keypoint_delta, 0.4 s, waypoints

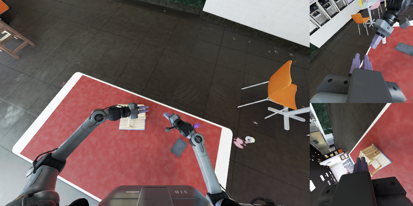R 84 773 205, -52 59 62, 32 81 -50, 2. L -56 665 217, 85 44 29, 2 52 -85, 13. Base. Head 0 69. Camera 1050, 0 93 36, 100 0 0

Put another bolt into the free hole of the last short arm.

R440416532522533487510520483 L528501502509488493510484491 B500500500 E501500
